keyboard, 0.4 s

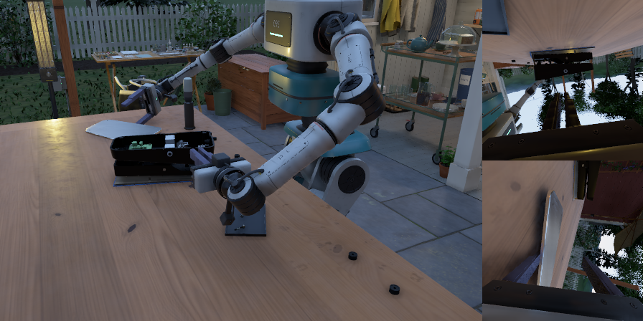R -450 460 1575, -46 28 -85, -13 -96 -24, 101. L -110 376 951, -46 0 89, -89 0 -46, 10. Base. Camera 1282, 0 38 92, 100 0 0

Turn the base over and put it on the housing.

R> a1 s1 x25
